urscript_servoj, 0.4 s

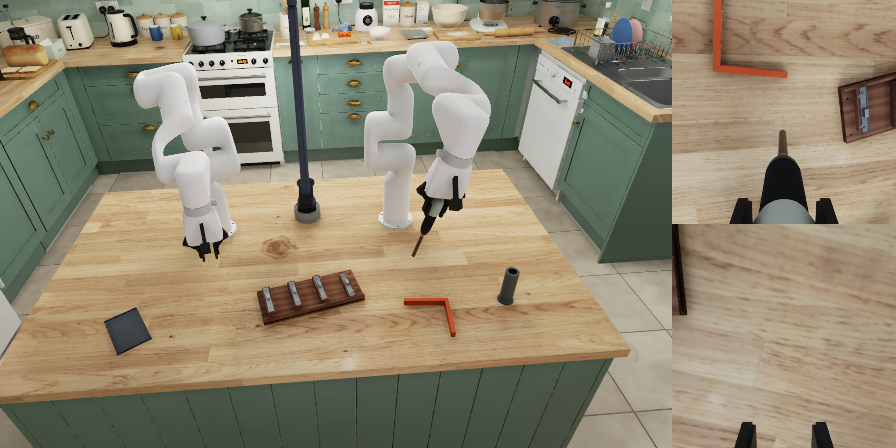R joints 26 -26 -18 152 -10 53 2, 380 -288 166, 1 0 -100, 24 -97 0, 30. L joints 4 -12 -13 113 9 85 -8, 451 355 326, -8 -22 -97, 3 -98 21, 34. Camera 1444 44 1028, -80 4 -60, 7 100 -3
servoj([0.4471, -0.4551, -0.3068, 2.6480, -0.1734, 0.9328, 0.0347]) # right
rq_move(169) # right
servoj([0.0780, -0.2107, -0.2348, 1.9708, 0.1569, 1.4922, -0.1468]) # left
rq_move(157) # left

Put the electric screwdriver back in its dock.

servoj([-0.0157, -0.1272, -0.3054, 1.8381, 0.0632, 1.4859, -0.0578]) # left
rq_move(255) # left
